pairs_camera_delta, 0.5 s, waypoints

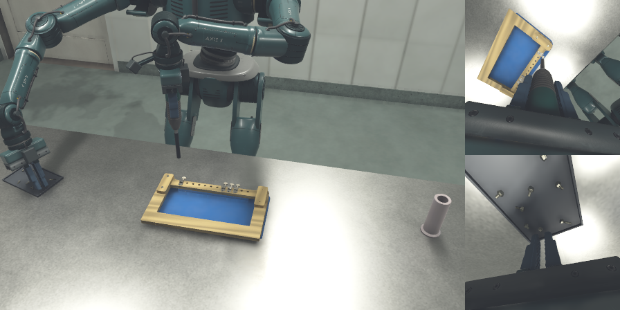R -543 82 1230, 27 89 38, 66 -45 60, 9. L -149 -118 1098, 1 79 61, -19 -60 78, 36. Base. Camera 832, 0 -80 -61

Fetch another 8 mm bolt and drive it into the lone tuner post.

R: position x=+0 y=+4 z=+3 grip=+1 | L: position x=+0 y=-1 z=-1 rotation rx=-0.1 ry=-0.1 rz=+0.0 grip=-35 | base forward=+0 left=+0 turn_left=+0.0
